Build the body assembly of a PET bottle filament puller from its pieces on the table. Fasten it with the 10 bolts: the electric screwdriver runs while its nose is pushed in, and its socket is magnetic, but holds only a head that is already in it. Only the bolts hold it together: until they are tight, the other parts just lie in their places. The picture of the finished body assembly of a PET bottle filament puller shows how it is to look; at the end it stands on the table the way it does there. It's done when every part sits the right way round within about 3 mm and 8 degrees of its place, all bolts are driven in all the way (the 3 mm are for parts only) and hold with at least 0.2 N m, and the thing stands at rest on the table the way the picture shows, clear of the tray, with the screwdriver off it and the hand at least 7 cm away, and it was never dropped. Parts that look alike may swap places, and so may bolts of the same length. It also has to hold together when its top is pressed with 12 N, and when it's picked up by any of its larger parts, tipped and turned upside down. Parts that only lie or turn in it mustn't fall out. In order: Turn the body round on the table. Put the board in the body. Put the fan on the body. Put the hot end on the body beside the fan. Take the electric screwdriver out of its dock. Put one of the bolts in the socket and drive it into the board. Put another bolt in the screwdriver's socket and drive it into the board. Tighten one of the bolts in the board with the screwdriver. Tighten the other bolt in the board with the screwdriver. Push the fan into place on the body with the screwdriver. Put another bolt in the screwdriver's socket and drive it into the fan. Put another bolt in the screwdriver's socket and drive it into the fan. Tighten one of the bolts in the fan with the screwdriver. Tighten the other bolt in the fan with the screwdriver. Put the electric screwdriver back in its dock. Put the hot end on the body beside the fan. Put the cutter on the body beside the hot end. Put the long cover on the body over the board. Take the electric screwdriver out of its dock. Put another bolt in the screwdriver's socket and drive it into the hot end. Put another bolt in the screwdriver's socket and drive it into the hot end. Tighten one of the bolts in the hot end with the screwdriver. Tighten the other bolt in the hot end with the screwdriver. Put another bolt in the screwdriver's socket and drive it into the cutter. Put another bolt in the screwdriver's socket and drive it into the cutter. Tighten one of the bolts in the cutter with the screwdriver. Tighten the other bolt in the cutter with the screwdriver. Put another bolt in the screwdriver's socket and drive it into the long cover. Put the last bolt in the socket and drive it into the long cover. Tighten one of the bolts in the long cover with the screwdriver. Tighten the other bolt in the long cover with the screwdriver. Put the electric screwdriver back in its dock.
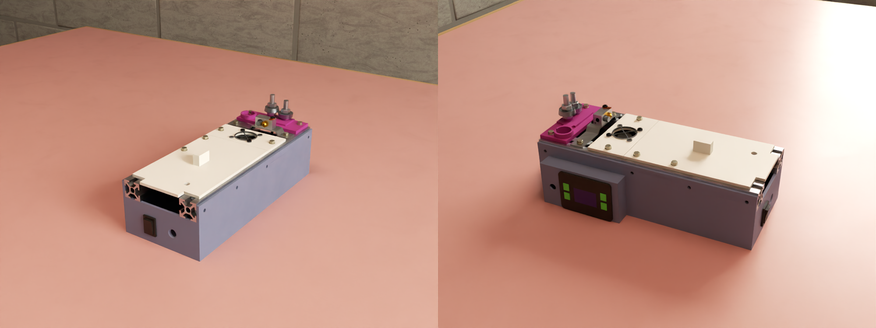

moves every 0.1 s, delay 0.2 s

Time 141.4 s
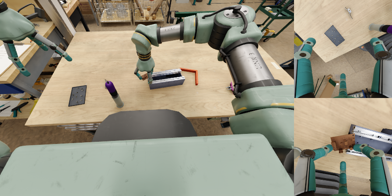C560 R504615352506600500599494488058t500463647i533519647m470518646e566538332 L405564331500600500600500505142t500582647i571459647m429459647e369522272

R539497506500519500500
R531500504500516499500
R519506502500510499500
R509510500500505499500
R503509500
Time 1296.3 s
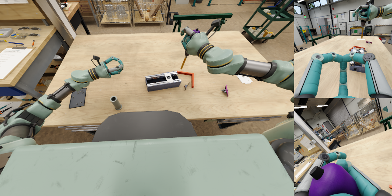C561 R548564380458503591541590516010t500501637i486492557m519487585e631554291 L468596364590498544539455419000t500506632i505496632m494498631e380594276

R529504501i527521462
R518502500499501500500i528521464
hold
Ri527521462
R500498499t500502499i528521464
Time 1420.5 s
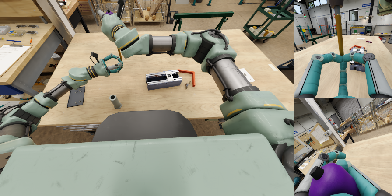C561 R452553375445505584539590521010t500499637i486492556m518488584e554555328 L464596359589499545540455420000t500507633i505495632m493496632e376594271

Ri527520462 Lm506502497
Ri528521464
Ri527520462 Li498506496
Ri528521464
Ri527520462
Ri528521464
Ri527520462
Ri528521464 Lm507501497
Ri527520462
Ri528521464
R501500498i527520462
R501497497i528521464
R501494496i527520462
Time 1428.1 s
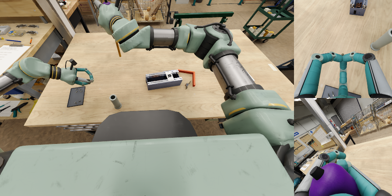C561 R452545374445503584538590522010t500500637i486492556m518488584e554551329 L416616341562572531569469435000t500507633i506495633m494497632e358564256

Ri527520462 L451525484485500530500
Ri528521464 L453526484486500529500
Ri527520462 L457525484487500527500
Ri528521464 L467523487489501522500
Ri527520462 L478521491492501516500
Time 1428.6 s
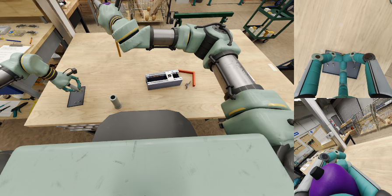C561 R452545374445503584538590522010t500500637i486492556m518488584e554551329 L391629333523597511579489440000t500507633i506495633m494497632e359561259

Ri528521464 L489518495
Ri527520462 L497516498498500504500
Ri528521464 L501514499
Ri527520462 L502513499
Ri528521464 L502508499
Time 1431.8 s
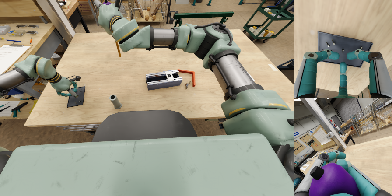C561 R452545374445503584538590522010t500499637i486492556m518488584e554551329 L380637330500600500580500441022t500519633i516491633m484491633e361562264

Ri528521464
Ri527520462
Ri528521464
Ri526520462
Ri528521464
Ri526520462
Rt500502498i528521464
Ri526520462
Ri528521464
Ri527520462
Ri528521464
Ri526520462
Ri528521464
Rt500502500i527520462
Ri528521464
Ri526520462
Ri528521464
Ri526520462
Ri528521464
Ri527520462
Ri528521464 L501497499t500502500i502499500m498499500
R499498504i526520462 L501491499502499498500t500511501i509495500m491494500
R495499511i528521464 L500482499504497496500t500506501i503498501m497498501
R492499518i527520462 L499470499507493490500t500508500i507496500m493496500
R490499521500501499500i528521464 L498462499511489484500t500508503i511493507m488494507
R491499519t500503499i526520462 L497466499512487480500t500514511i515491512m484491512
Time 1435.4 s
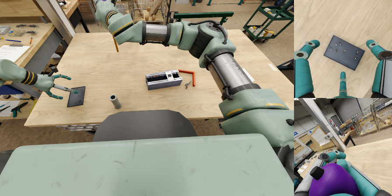C561 R447546385446503584539589522010t500500637i486492556m518488584e549549328 L379624331533591526589479460129t500573647i563464646m437464646e355557246

Ri528521464
Ri526520462
Ri528521464
Ri526520462
Ri528521464
Ri526520462
Ri528521464
Rt500502498i527520462
Ri528521464
Ri526520462
Ri528521464
Ri526520462
Ri528521464
Ri527520462
Ri528521464
Rt500502500i526520462
Ri528521464
Ri526520462
Ri528521464
Ri527520462
Ri528521464
Ri526520462
Ri528521464
Ri526520462
Ri528521464
Ri526520462
Ri528521464
Ri527520462
Ri528521464
Ri526520462
Ri528521464
Ri526520462
Ri528521464
Ri527520462
Rt500503498i528521464
Ri526520462
Ri528521464
Ri526520462
Ri528521464
Ri526520462
Ri528521464
Ri527520462
Ri528521464
Ri526520462
Ri528521464
Rt500502500i526520462
Ri528521464
Ri527520462
Ri528521464
Ri526520462
Ri528521464 L501497499499501502500t500493500i494503500m505503500
Ri526520462 L503494499497503506500t500487500i489506500m511506500
Ri528521464 L504493499493505511500i489506500m510506500
Ri526520462 L505501499489507517500t500493500i489507500m510506500
Rt500503498i528521464 L505512499487508521500t500497500i489507500m510506500
Ri526520462 L505524500487508520500t500497500i489507500m511506500
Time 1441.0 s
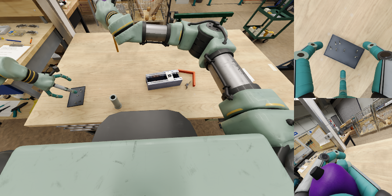C561 R447546385446503584539589522010t500499637i486492556m518488584e549549329 L380623330528594522589483458109t500562647i554469646m445468647e356557248

Ri528521464 L505528499489507517500t500495500i489506499m510506500
Ri526520462 L503525499492504512500t500492500i489506495m510506497
Ri528521464 L502518498495503507500t500491500i490506491m510506493
Ri527520462 L501509498498501503500t500491500i489507488m510506490
Ri528521464 Lt500490497i490506491m511506489
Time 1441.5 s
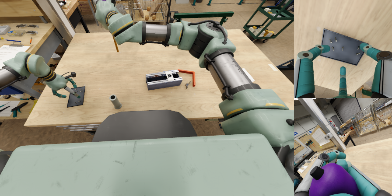C561 R447546385446503584539589522010t500500636i486492556m518488584e549549328 L381633330503600502586499449081t500555647i538478645m460477646e360561261

Rt500502499i526520462 L501499499t500488492i491505495m510506493
Ri528521464 Lt500488489i491505498m509505496
Ri526520462 Lt500488488i489506499m508505498
Ri528521464 Lt500490493i495503500m510506499
Ri526520462 Lt500492497i495502500m505503500
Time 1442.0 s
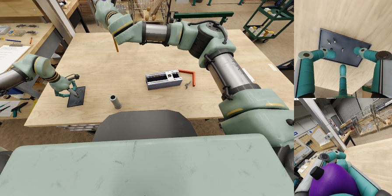C561 R447546384446503584539589522010t500500636i486492556m518488584e549549328 L380636330500600500586500449045t500537640i523487633m476486633e360562263

Ri528521464 Lt500494499i497501500m504502500
Ri526520462 Lt500495500m503501500
Ri528521464 Lt500496500m502501500
Rt500501499i527520462 Lt500493500
Ri528521464
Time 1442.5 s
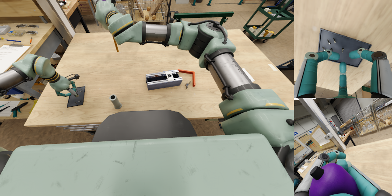C561 R447546385446503584539589522010t500500636i486492556m518488584e549549328 L380636330500600500586500449023t500524633i514491633m485491633e360562263

Ri526520462 Lt500495500
Ri528521464 Lt500499499i497502498m503502498
Ri527520462 Lt500498498i495504497m506504497
Ri528521464 Lt500499500i501500500m500501500
Ri527520462 Lm498499501
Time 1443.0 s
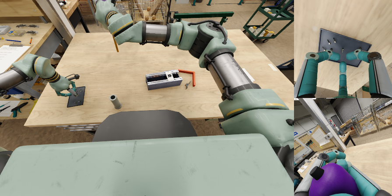C561 R447546385446503584539589522010t500499636i486492556m518488584e549549328 L380636330500600500586500449017t500517633i514492632m486492633e360562263

Rt500502500i528521464
Ri526520462
Ri528521464
Rt500503499i527520462
Ri528521464
Ri526520462
Ri528521464
Ri527520462
Ri528521464
Rt500503498i526520462
Ri528521464
Ri526520462 L501499499e501498504
Ri528521464 L501505499500501500500
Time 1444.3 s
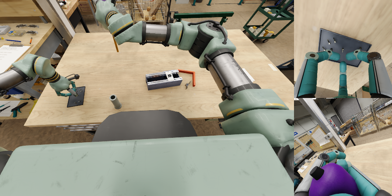C561 R447546385446503584539589522010t500500636i486492556m518488584e549549328 L380636330500600500586500449017t500516632i514492632m486492632e360562263

Ri526520462 L500513499500502501500
Ri528521464 L501517499
Ri527520462 L501516499
Ri528521464 L501512499500501500500
Ri526520462 L500510499
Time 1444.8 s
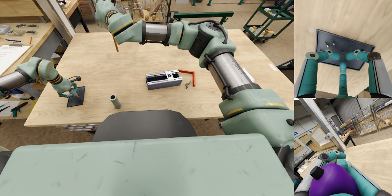C561 R447546385446503584539589522009t500500636i486492556m518488584e549549328 L380640330500600500585500447017t500516632i514492632m486492632e361562264

Ri528521464
Ri526520462 L501502498
Ri528521464
Ri526520462 Li500500501
Rt500502499i528521464 Lt500501501
Ri527520462 Lm500500501
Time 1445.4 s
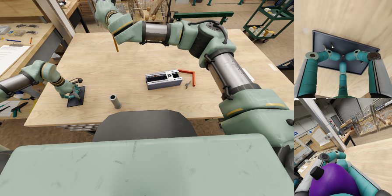C561 R447546385446503584539589522010t500499637i486492556m518488584e549549329 L380644330500600500585500447016t500516632i514492632m486492632e361564265

Ri528521464
Ri526520462
Ri528521464 Lm499499501
Rt500502500i526520462 Lt500501501
Ri528521464
Ri527520462 Lt500498501i497501501m502501501
Ri528521464 Lt500499500i498501499m502501499
Ri526520462 Lt500497498i495503497m505503497
Ri528521464 Lt500495497i493504495m507504495
Ri526520462
Ri528521464 L501499499i496502498m504502498
Rt500502498i526520462 Lt500499501i499500501m501501501
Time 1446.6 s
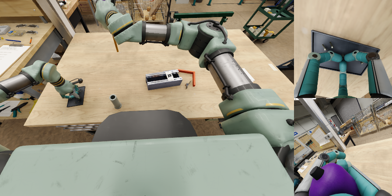C561 R447546385446503584539589522010t500499637i486492556m518488584e549549328 L380644330500600500584500446005t500512630i508495629m492495629e361564265

Ri528521464 Lt500498500i498501499m502501499
Ri526520462 Li498501499
Ri528521464 Lt500498500i496502499m504502499
Ri527520462 Lt500500501i499500500m501500500
Ri528521464 Lm501501500
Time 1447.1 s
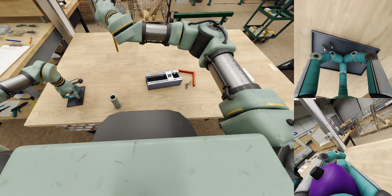C561 R447545385446503584539589522010t500499636i486492556m518488584e549549328 L380644330500600500584500446001t500509630i507496629m493496629e361564265

Ri527520462 Lt500499501i498501500m502501500
Ri528521464
Ri526520462 Lt500499500
Ri528521464 Lt500498500m503501499
Rt500503499i527520462 Li497501498
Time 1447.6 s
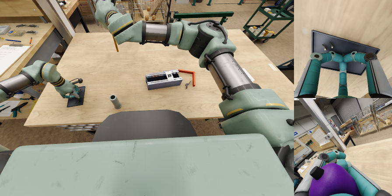C561 R447545385446503584539589522010t500499636i486492556m518488584e549549328 L380644330500600500584500447001t500509631i507496631m493496631e361564265

Ri528521464
Ri526520462 Lt500498499m503502498
Ri528521464
Ri526520462
Ri528521464
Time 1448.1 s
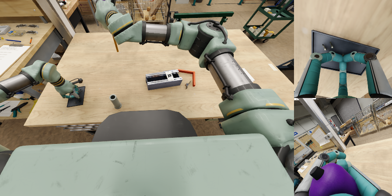C561 R447546385446503584539589522010t500500636i486492556m518488584e549549329 L380644330500600500585500447000t500508631i507496631m493496631e361564265

Ri527520462
Ri528521464
Rt500502499i526520462
Ri528521464
Ri526520462
Ri528521464
Ri526520462
Ri528521464
Ri527520462 Li497501499
Ri528521464
Ri526520462
Ri528521464
Ri526520462
Rt500501500i528521464
Ri527520462
Ri528521464 L501497499
Ri526520462 L501490499
Ri528521464 L502480500501500499500
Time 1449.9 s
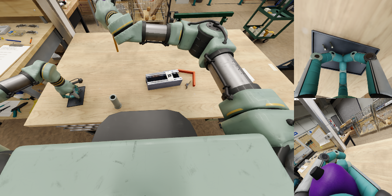C561 R447546385446503584539589522010t500499637i486492556m518488584e549549329 L380644330500600500584500447000t500508631i507496631m493496631e361564265

Ri526520462 L505469501502500497500
Ri528521464 L514465504504500492500t500497498
Rt500503499i527520462 L528467508508501485500
Ri528521464 L540471512511501478500
Ri526520462 L546473514514501474500
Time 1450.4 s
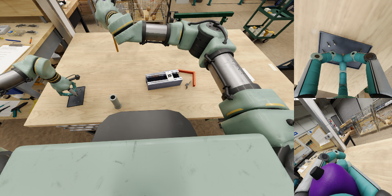C561 R447546384446503584539589522010t500499637i486492556m518488584e549549328 L382635330504600502584498446000t500508631i507496631m493496631e360561263

Rt500503498i528521464 L547473514515501472500m503502498
Ri526520462 L549473514515501471500
Ri528521464 L550473514515502471500
Ri527520462 L551474515515501472500
Ri528521464 L551474514516501472500
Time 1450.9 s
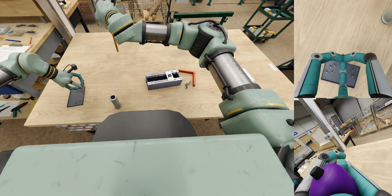C561 R447546385446503584539589522010t500500636i486492556m518488584e549549328 L405622338545586523577475442000t500508631i507496631m493496631e358562257

Ri526520462 L551474513516501472500
Ri528521464 L550474513516501472500
Rt500502499i526520462 L551475514516501472500t500498499
Ri528521464 L551476515516500472500
Ri526520462 L551476515516500472500i497502498
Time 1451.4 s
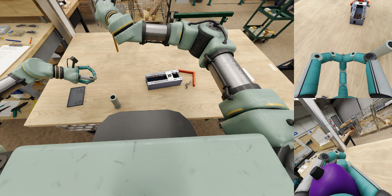C561 R447546385446503584539589522009t500500636i486492556m518488584e549549328 L426610345574556537563461433000t500508631i507496631m493496631e359568256

Ri528521464 L550477515515500473500
Ri527520462 L548479515514500475500
Rt500501499i528521464 L545483516511500480500
Ri526520462 L540489515507500488500
Ri528521464 L534493513e522515522
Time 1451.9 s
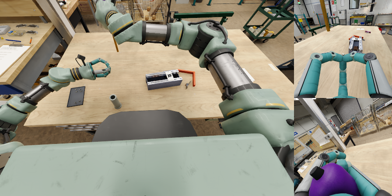C561 R447546385446503584539589522010t500500636i486492556m518488584e549549328 L449599353589511545545455423000t500508631i507496631m493496631e369589261

Ri527520462 L526496509501500498500
Ri528521464 L518497506
Ri526520462
Ri528521464
Ri527520462
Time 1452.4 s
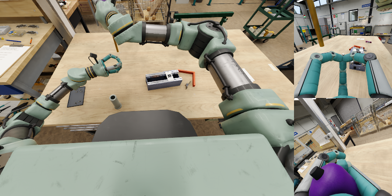C561 R450547386446503584539589522010t500499636i486492556m518488584e552550329 L467597360590498544539455420000t500508631i507496631m493496631e381599271

Rt500502499i528521464 L501498499
Ri527520462
Ri528521464
Ri526520462
Rt500503500i528521464
Ri527520462
Ri528521464
Ri526520462
Ri528521464
Ri526520462
Rt500503498i528521464
Ri526520462
Ri528521464
Ri526520462
Ri528521464
Ri526520462
Rt500502499i528521464
Ri527520462
Ri528521464
Ri526520462
Ri528521464
Ri526520462
Rt500501499i528521464
Ri526520462
Ri528521464
Ri527520462
R503499494i528521464
R507500486i526520462
R512501476i528521464
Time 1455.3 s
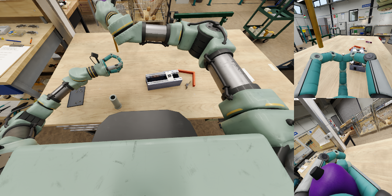C561 R450547386446503584539589522010t500499636i486492556m518488584e552550329 L467597360589498545539455420000t500508631i507496631m493496631e381599272

R515501470t500502499i527520462
R514503472i528521464
R510506480i527520462
R505506489t500503499i528521464
Ri527520462
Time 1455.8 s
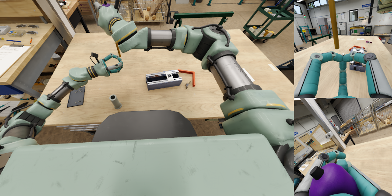C561 R455548377446503584539589522010t500499636i486492556m518488584e556553329 L467597360590498545539455420000t500508631i507496631m493496631e381599272

R501500498499500500500i528521464
Ri526520462
Ri528521464
Ri526520462
Ri528521464
Ri526520462
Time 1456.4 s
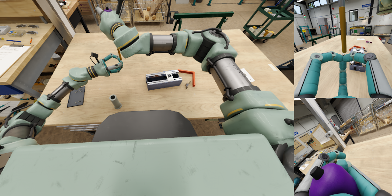C561 R456550374446503584539590522010t500500636i486492556m518488584e557555329 L467597360589498545539455420000t500508631i507496631m493496631e381599272

Ri528521464
Ri527520462
Ri528521464
Ri526520462
Ri528521464
Ri526520462
Ri528521464
Ri527520462
Ri528521464
Ri526520462
Ri528521464
Ri526520462
Ri528521464
Ri527520462
Ri528521464
Ri526520462
Ri528521464
Ri526520462
Ri528521464
Ri526520462
Ri528521464
Ri527520462
Ri528521464
R501499499i526520462
R501501501i528521464
R500504501i526520462
R500504501i528521464
R501504501i527520462
R501504501t500502499i528521464
R502505501i526520462
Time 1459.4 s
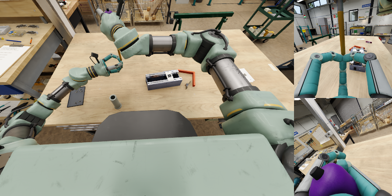C561 R455552375446503584539590522010t500500636i486492556m518488584e557556329 L467597360589498545539455420000t500508631i507496631m493496631e381599272

R501505501i528521464
R501504501i526520462
R501503500i528521464 Lm504503498
Ri527520462
Ri528521464
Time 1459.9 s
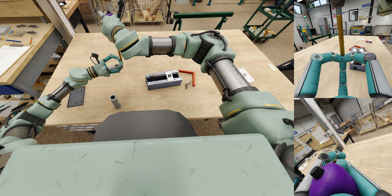C561 R455554376446504584539590521010t500500636i486492556m518488584e557557329 L467598360589498545539455420000t500508631i506495632m493495631e381600272

R502502499i526520462
Ri528521464
R502503500i527520462
Ri528521464
Ri527520462 Li497503497
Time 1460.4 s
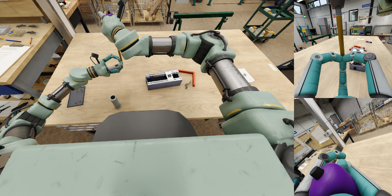C561 R455555376446505584539590520010t500500636i486492556m518488584e557557329 L467598360590498545539455420001t500508631i506495632m492495632e381600272

R501502499i528521464 Lt500498499i496504496
Ri527520462 Lm507503496
Ri528521464 Li498504497m506502497
R501502498i527520462 Lt500499500m506501497
Ri528521464
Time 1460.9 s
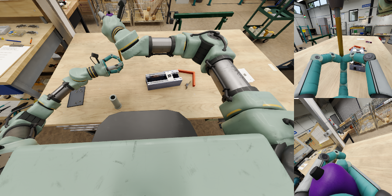C561 R455555377446504584539590520010t500500636i486492556m518488584e557557329 L467598360590498545539455420001t500507631i505493632m491497632e381600272

Ri527520462 Lm506501497
Ri528521464e499511499 Li498506497
Ri527520462
Ri528521464
Ri527520462
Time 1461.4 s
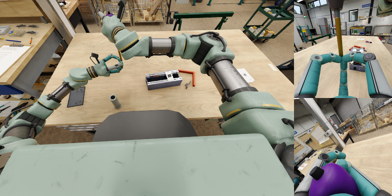C561 R455555377446504584539590521010t500500636i486492556m518488584e557558329 L467598360590498545539455420001t500507631i505492633m492498632e381600272

Ri528521464 Lt500498499
Ri527520462
R502500498i528521464
R501497497i527520462
R501494495i528521464
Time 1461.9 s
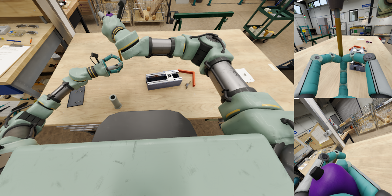C561 R452554375446504584539589521010t500500636i486492556m518488584e554558328 L464596359589498545539455420000t500507631i505492633m492497632e378598270

R501491494i527520462
R502489494i528521464
R502486495i527520462
R502483497i528521464
R502481498i527520462
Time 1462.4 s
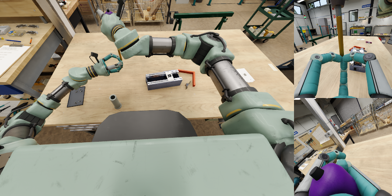C561 R452551374445503584539589522010t500500636i486492556m518488584e554557328 L464596359589498545539455420000t500507631i506495633m492498632e378598270

R502483498i528521464
Ri527520462
R501494498i528521464
Ri527520462
Ri528521464
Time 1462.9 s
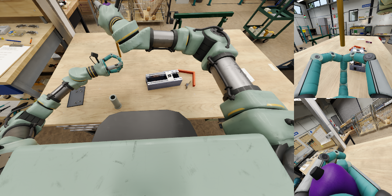C561 R452545373446503584539590522010t500500636i486492556m518488584e554553328 L464596359589498545540455420000t500507631i507495633m492498632e378598270

Ri527520462
Ri528521464
Ri527520462
Ri528521464
Ri527520462
Ri528521464
Ri527520462
Ri528521464
Ri527520462
Ri528521464
Ri527520462
Ri528521464
Ri527520462
Ri528521464
Ri527520462
Ri528521464
Ri527520462
Ri528521464
Ri527520462
Ri528521464
Ri527520462
Ri528521464
Ri527520462
Ri528521464
Ri527520462
Ri528521464
Ri527520462
Ri528521464
Ri527520462
Ri528521464
Ri527520462
Ri528521464
Ri527520462
Ri528521464
Ri527520462
Ri528521464 L494499495
Ri527520462 L484499490
Ri528521464 L471502484499500504500
Ri527520462 L460505479497500508500
Ri528521464 L453511478493500515500
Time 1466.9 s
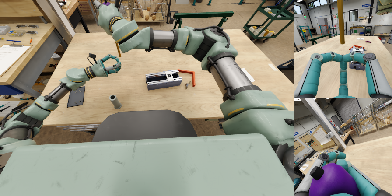C561 R452545373446503584539590522010t500500636i486492556m518488584e553553328 L460596357589498545540455420000t500507631i507495633m492498632e377598268

Ri527520462 L450517479489500522500
Ri528521464 L449521482486500527500
Ri527520462 L449522483485500529500
Ri528521464 L450523483485500530500
Ri527520462 L450524483485500530500
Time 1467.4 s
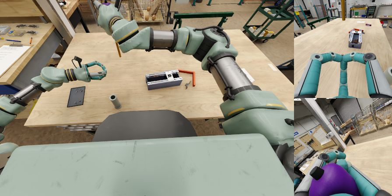C561 R452545374446503584539590522010t500500636i486492556m518488584e554553329 L438605348585531543553458426000t500507631i507495633m492498632e364581258

Ri528521464 L449524483485500530500
Ri527520462 L449524483485500530500
Ri528521464 L450524483485500530500
Ri527520462 L451524483485500530500
Ri528521464 L451525484485500530500e502490513
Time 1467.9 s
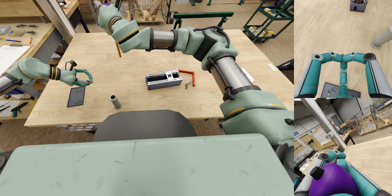C561 R452545374446503584539590522010t500500636i486492556m518488584e554553329 L414618340560574531570470435000t500507631i507495633m492498632e358566255

Ri527520462 L452526485485500530500
Ri528521464 L453525485485500530500
Ri527520462 L456523486486501528500
Ri528521464 L465521488489501523500
Ri527520462 L476519492492501516500i496503497
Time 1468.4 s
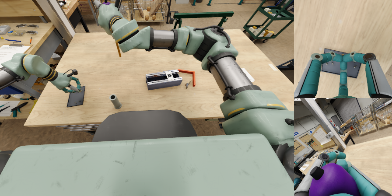C561 R452545374446503584539590522010t500500636i486492556m518488584e554553328 L390631333520598510580490440000t500507631i507495633m493497632e359561259

Ri528521464 L488518494495500510500
Ri527520462 L495516497
Ri528521464 L500515498
Ri527520462 L501514499
Ri528521464 L502509500
